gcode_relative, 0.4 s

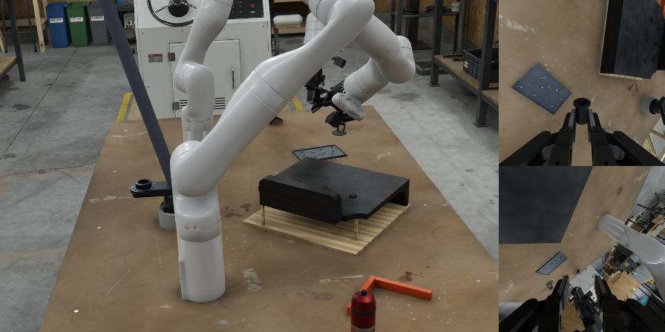R 397 107 239, -42 69 -59, -78 7 62, 38. L 407 379 202, -15 -42 -90, -50 -75 43, 16. Camera 100 -1606 814, 5 92 -38, 100 -7 -4

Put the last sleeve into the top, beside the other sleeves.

T1 G91 G1 X-0.5 Y0.6 Z0.5
T2 G91 G1 X-13.1 Y-75.3 Z17.4 A-7.0 B-6.3 C-12.7 S0.0
